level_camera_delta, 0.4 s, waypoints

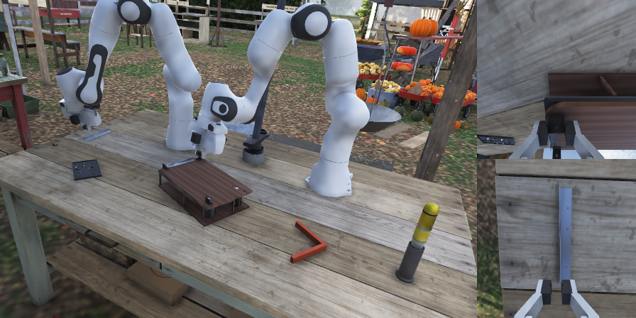R -678 588 1461, 11 97 24, 91 0 -42, 11. L -106 550 1172, -19 97 -16, 65 0 -76, 19. Camera 648, 3 43 90, 100 -8 0

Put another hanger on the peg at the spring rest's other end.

R500499500500500500500 L499502500500499501514
